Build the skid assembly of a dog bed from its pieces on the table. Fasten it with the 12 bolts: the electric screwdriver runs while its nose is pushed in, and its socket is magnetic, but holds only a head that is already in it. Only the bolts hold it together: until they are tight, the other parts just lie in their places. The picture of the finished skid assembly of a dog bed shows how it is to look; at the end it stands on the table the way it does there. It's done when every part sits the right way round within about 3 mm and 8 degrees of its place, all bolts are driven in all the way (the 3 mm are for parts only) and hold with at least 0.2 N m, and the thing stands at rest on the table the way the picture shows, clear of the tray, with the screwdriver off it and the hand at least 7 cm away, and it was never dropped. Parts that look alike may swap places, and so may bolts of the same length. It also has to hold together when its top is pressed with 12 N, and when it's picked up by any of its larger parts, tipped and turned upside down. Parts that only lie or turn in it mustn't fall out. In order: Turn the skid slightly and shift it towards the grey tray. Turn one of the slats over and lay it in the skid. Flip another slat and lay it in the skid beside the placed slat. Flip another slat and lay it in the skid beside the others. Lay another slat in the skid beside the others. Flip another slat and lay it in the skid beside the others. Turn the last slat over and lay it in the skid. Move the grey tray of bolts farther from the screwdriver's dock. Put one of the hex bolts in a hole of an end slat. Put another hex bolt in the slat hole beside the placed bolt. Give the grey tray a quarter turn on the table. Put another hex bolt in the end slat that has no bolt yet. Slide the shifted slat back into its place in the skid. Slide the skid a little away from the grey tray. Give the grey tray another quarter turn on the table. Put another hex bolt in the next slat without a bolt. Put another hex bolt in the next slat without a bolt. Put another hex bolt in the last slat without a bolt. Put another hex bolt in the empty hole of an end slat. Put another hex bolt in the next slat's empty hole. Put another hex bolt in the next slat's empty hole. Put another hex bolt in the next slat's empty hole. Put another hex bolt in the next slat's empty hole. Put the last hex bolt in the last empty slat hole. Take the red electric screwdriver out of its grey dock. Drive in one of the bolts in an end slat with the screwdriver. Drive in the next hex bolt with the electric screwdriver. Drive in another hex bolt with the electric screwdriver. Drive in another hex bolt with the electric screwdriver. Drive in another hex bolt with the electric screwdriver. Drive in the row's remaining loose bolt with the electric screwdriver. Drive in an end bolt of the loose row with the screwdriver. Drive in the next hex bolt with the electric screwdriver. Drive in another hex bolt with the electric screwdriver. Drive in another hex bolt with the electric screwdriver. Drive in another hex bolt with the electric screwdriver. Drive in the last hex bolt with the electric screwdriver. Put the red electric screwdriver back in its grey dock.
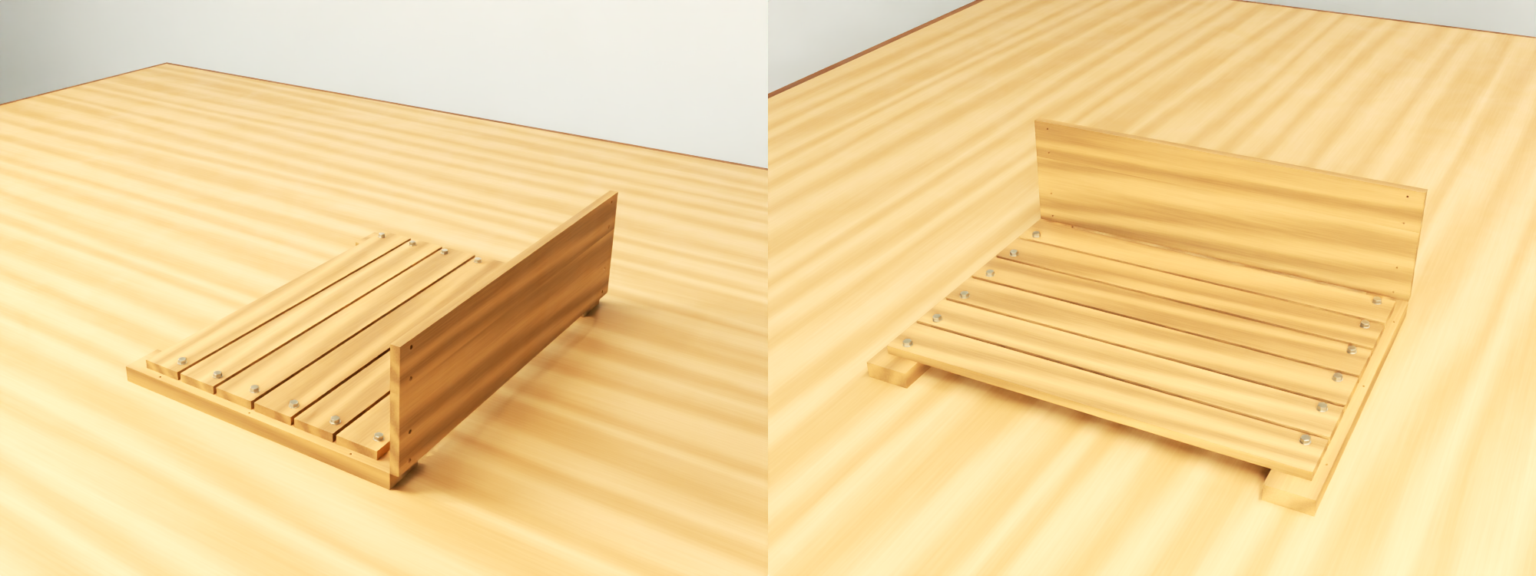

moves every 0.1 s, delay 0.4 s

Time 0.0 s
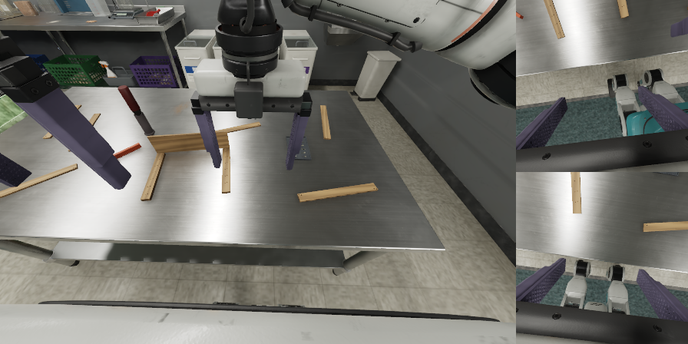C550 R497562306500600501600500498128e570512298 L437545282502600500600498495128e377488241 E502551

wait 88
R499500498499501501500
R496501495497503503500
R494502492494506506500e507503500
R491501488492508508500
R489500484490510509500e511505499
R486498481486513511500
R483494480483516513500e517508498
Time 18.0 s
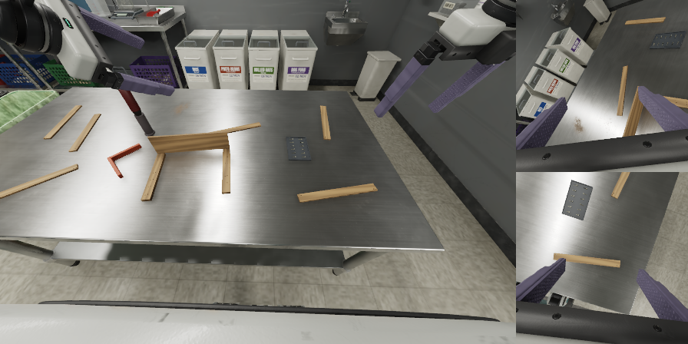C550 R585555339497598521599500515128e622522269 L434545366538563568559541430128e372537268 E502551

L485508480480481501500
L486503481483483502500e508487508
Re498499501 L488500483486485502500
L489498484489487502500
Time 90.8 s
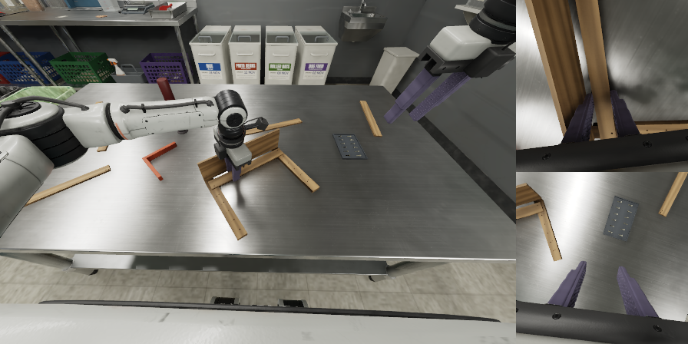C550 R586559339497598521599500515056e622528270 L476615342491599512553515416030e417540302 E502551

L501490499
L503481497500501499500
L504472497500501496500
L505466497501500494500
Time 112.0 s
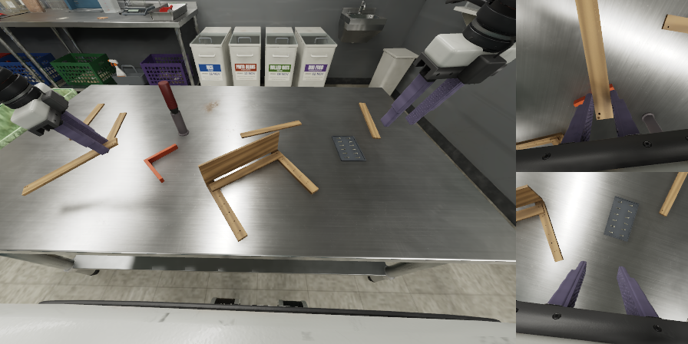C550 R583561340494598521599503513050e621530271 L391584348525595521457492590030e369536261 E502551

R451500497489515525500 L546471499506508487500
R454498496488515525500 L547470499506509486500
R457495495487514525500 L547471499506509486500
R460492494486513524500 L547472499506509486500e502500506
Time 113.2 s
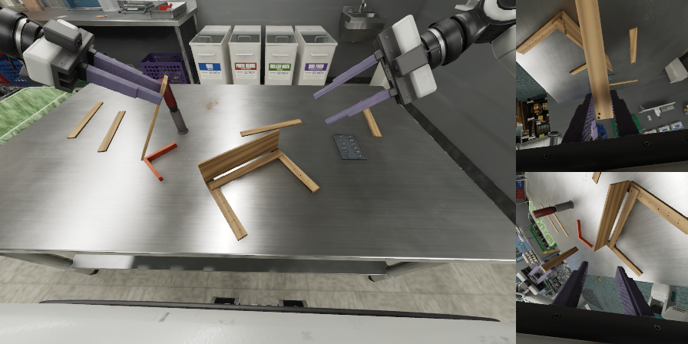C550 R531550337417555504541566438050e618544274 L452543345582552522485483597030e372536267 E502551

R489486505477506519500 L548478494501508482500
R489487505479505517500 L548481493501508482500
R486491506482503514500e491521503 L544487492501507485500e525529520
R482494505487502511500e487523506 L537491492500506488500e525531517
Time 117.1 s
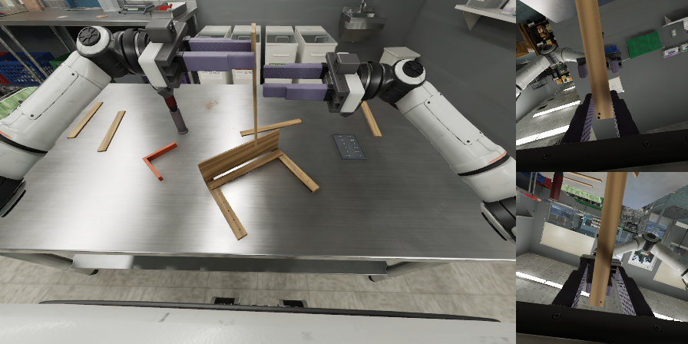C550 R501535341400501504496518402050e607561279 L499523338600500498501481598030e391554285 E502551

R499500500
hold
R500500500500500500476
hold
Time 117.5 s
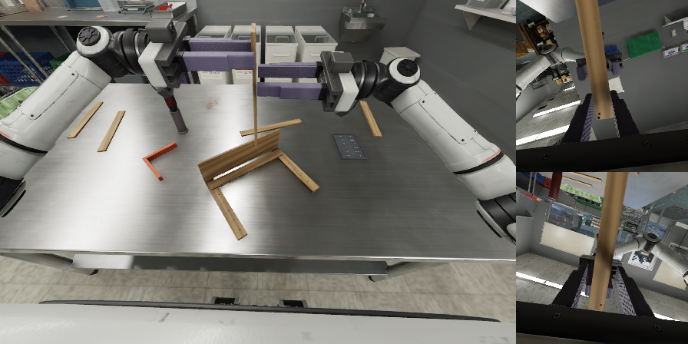C550 R499535341400501504496518402050e606561280 L499523338600500498501481598030e391554285 E502551

hold
hold
hold
hold
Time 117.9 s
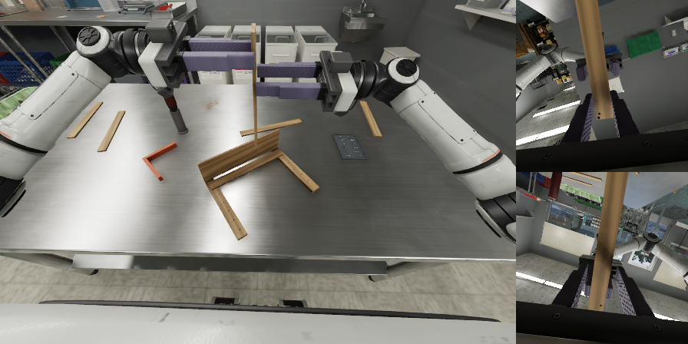C550 R498535341400501504496518402041e606561280 L499523338600500498501481598030e391554285 E502551

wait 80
R500500500500500500516
hold
hold
hold
hold
hold
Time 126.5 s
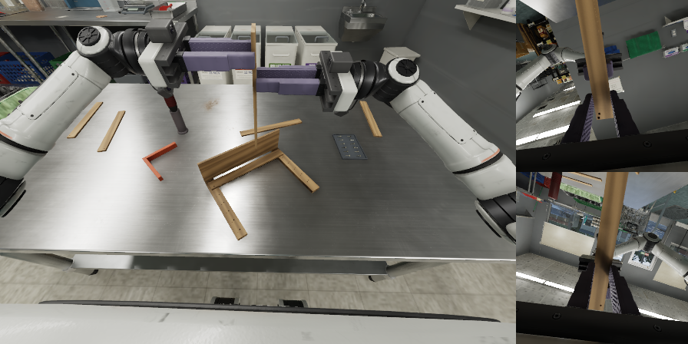C550 R498535341400501504496518402030e606561280 L499523338600500498501481598030e391554285 E502551

R499500500
R498500500
R497500500
hold
R499500500
hold
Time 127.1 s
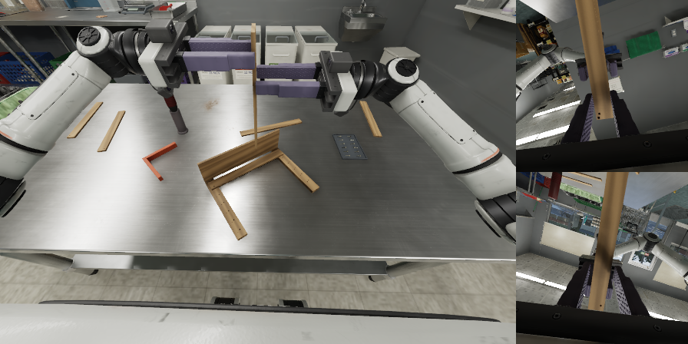C550 R498535341400501504496518402042e605561280 L499523338600500498501481598030e391554285 E502551

R500500500500500500484
R500500500
hold
hold
hold
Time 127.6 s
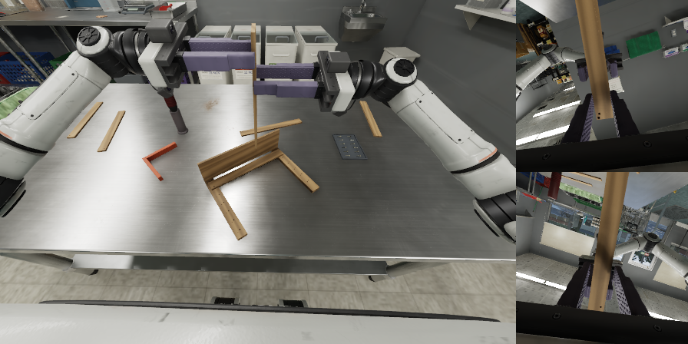C550 R497535341400501504496518402042e605561280 L499523338600500498501481598030e391554285 E502551

hold
R500500500500500500494
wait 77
L500500500500500500516
hold
hold
hold
hold
hold
L499500500500500500510
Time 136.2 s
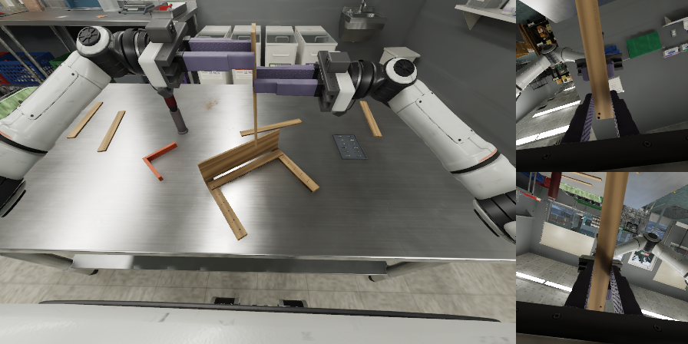C550 R497535341400501504496518402030e605561280 L499523338600500499501481598032e391554285 E502551

L494500500
R500500500 L488501500501500500500
R500504499500499497500 L481503499504501502500
R500509498501498492500 L475507499508501505500
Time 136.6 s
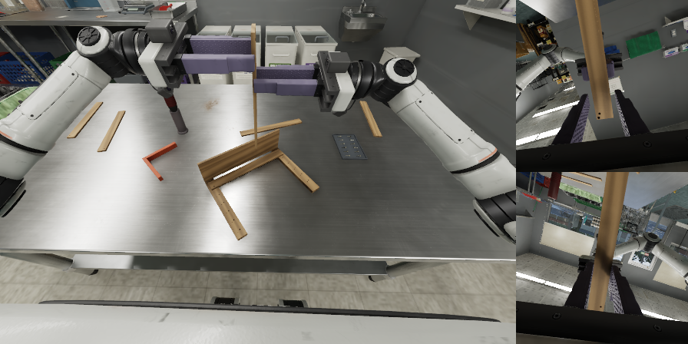C550 R497535341400501504496518402030e605561281 L499523338600500498501481598055e391554285 E502551

R499515496502497486500 L474514497513502509500
R498522493503496480500 L477520496519504513500
R496529492504495475500 L481523496523506515500
R495534491505495472500 L484526496525506517500
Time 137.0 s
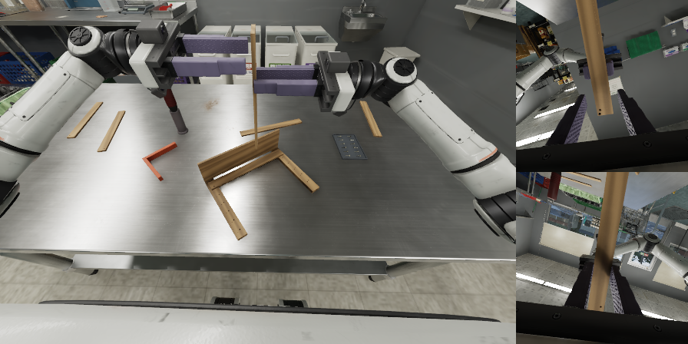C550 R497536341400505503498518402030e605559281 L492524338600502498502476597056e387553282 E502551

R493538491506495472500 L484527498525507518500
R492540492507495472500 L483526499525508519500
R491541493507495472500e479472517 L480526501524509520500
R491541493508495472500 L477525503523510520500e498486501
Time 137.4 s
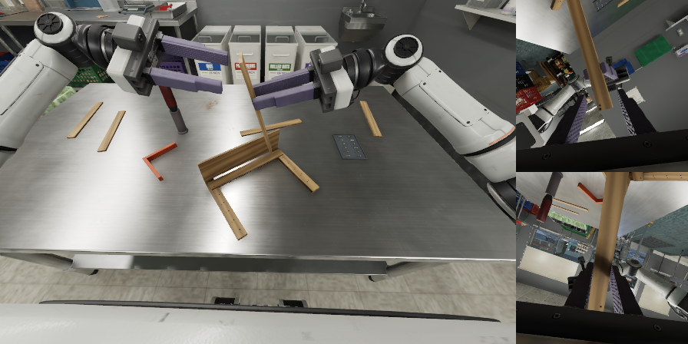C550 R496547338407536497511522403030e604548286 L483533336597522495516450585056e385550281 E502551

R491543493508495472500 L474523504522511520500
R491544494508495473500 L471521505521512521500
R491545496509495474500 L466521507520512522500
R491544498509495476500 L462516508519512523500
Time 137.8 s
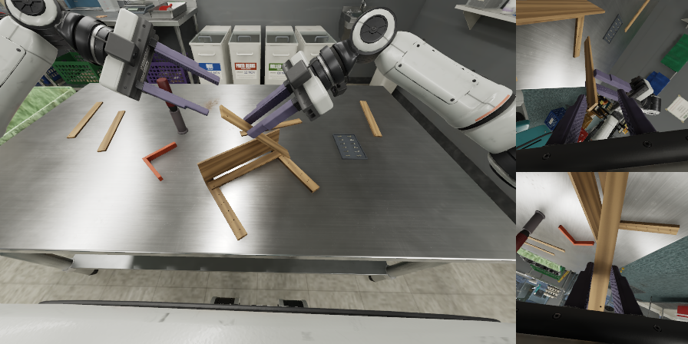C550 R492565334431572497529523407030e595535293 L474546335586551498543430558056e384544282 E502551

R491545499508496479500 L459512508517513524500
R491544501508496482500 L456510508515513524500
R491541503506497487500 L453507508514514525500
R492535504504498491500 L450503507512514526500
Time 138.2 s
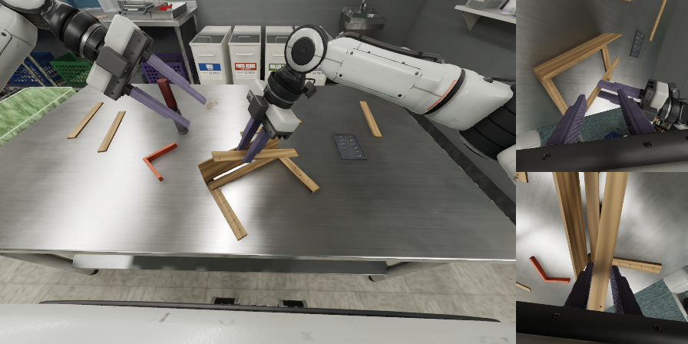C550 R488586332466594503545519413030e578531300 L460557338566575504572436524056e383540281 E502551

R495525504 L452499506509513525500e497485496
R497516502501500499500 L456498504507511523500e495483494
R499508501 L467498502505508517500e494485493
L479498501503505511500
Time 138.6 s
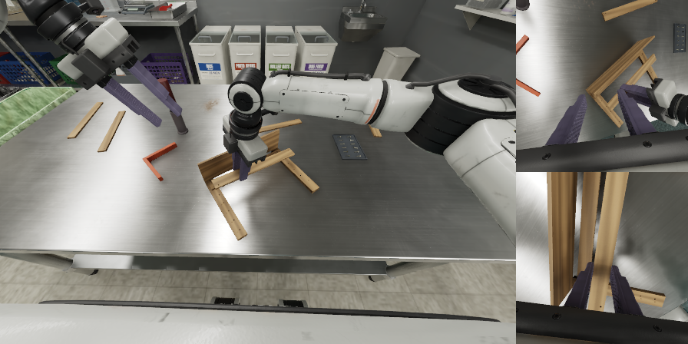C550 R484606333489599511554515417030e562534302 L439561342536592514593465494056e382534281 E502551

L489499500501502506500
hold
hold
hold
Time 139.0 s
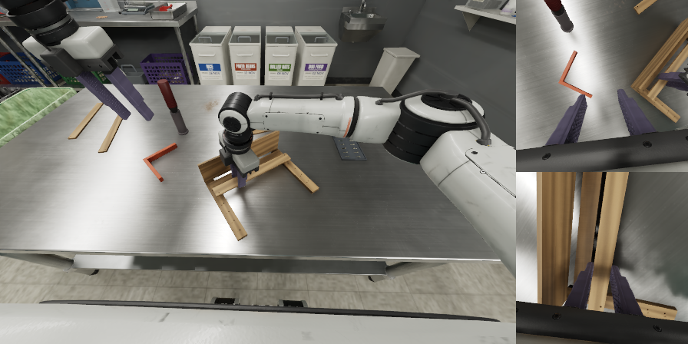C550 R483614334492599512555515418030e560537302 L421562344510598520597495478056e380530278 E502551

hold
hold
hold
hold
hold
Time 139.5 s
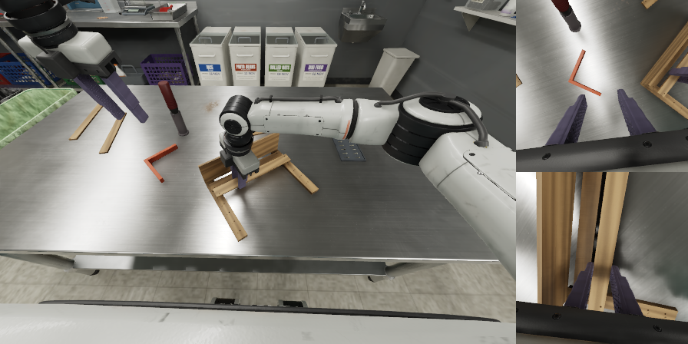C550 R483614334492599512555515418030e560537302 L420562344506598520597498477056e380530278 E502551

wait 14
R498502502500500499500
R497505503
R497507502
R498506502
R499504501
hold
hold
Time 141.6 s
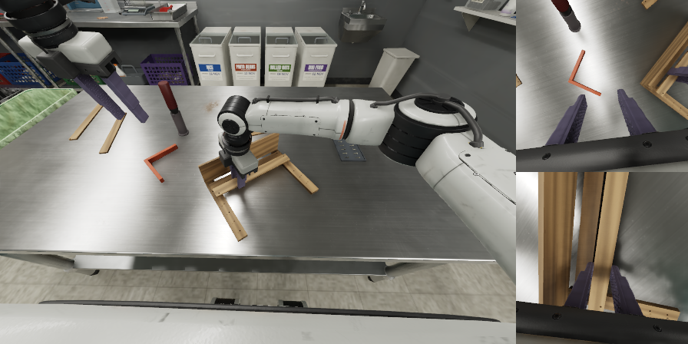C550 R482615334493599512555514418030e558538302 L420562344506598520597498477056e380530278 E502551

hold
hold
hold
hold
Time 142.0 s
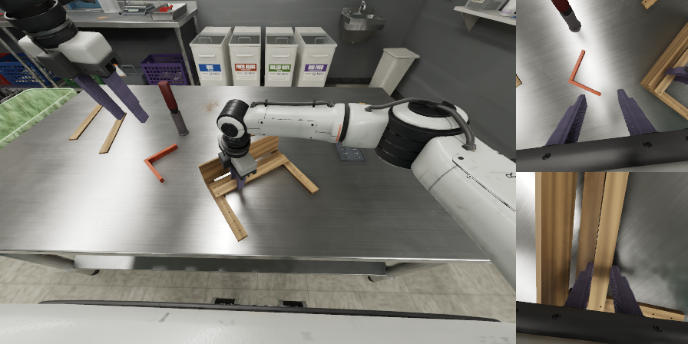C550 R482617335492599512555514418030e558539302 L420562344506598520597498477056e380530278 E502551

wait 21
R500501500
R501502500
R501503500
hold
R500502500
hold
R500501500500500500514
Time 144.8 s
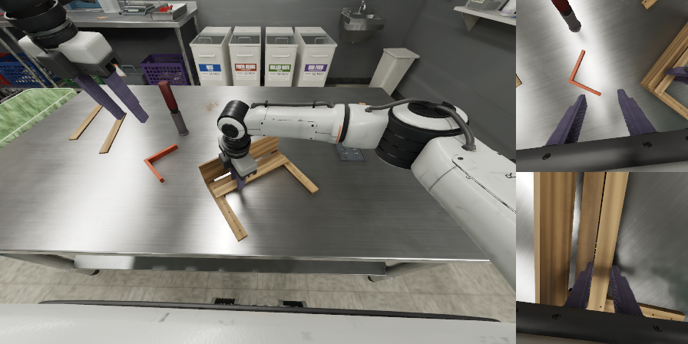C550 R482618335492599512555515418030e558539302 L420562344506598520597498477056e380530278 E502551

R500501500500500500509
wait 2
R500499500
R501493499
R501485498500500500517
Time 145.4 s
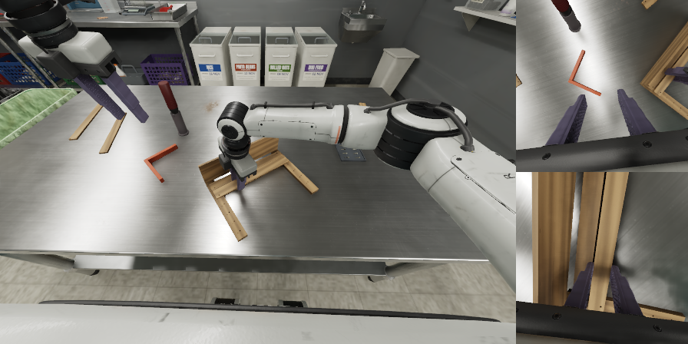C550 R482618335493599512555514418036e558539302 L420562344506598520597498477056e380530278 E502551

R503475497501500498500
R505466496501501495500
R505462497502501494500e493473500
R505463497502501493500
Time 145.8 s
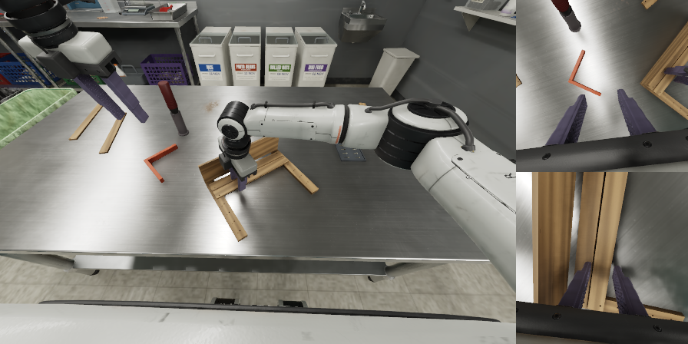C550 R482616334493599513555514418039e559538302 L420562344506598520597498477056e380530278 E502551

R505469497501501493500
R504477498501500495500
R503488499501500497500
R501496500
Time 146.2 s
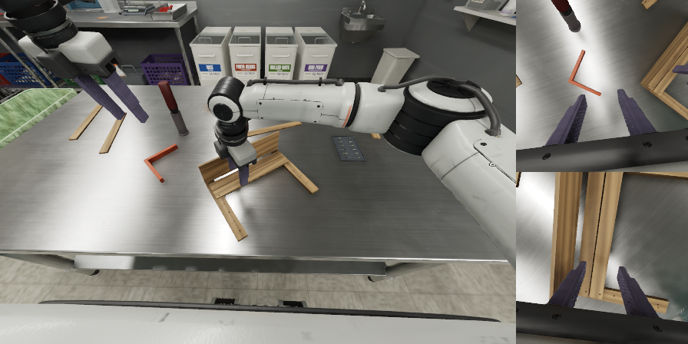C550 R484601333500599515555513418056e557527302 L420562344506598520597498477056e380530278 E502551

hold
hold
hold
hold
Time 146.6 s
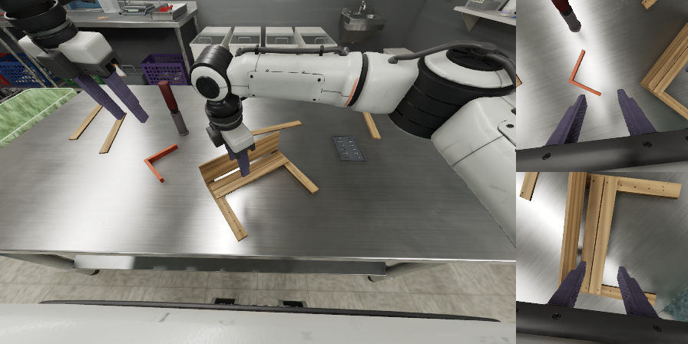C550 R486593332506598517555511417056e555524301 L420562344506598520597498477056e380530278 E502551

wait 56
B500500499
R502500500500501500500 L503500502500501500500 B500500492
R508500500500502500500 L509500505500502500500 B500500480
R517500502500504500500 L519500510500504500500 B500500465
R523500502500505500500 L526500514500505500500 B500500452
R524500501500505500500 L527500514500505500500 B500500441
